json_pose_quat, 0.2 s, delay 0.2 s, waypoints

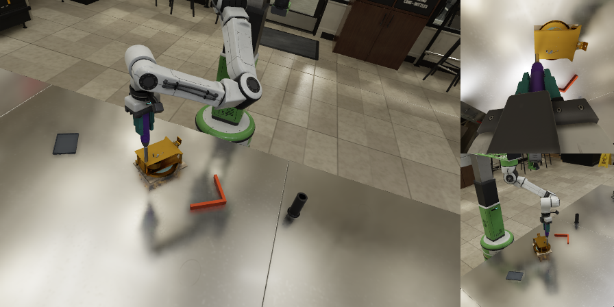R 789 -94 235, 0 1 -100, -93 38 0, 30. Base. Camera 1430 281 846, -73 -10 -68, -29 94 17
{"arm": {"position": [0.789, -0.094, 0.235], "rotation": [0.005, -0.557, 0.830, 0.005], "gripper": 0.030}, "base": [0.000, 0.000, 0.000]}

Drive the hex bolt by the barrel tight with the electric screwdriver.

{"arm": {"position": [0.791, -0.096, 0.230], "rotation": [0.006, -0.557, 0.831, 0.003], "gripper": 0.000}}
